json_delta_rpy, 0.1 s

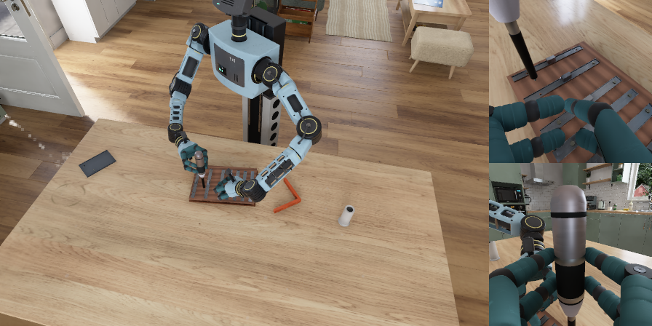R 504 248 206, 18 98 1, 98 -18 0, 26, tips 18 -22 130, 19 20 131, -19 21 131, -19 -21 131. L 448 302 78, 7 -82 -57, -100 -8 0, 0, tips 1 0 132, 19 -13 105, -19 -13 106, -19 13 106. Base. Camera 914 935 1166, -44 -46 -77, -72 69 -1

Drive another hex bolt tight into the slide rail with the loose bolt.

{"right": {"position": {"x": -0.5, "y": 0.1, "z": -0.2}, "grip": 0.10}}
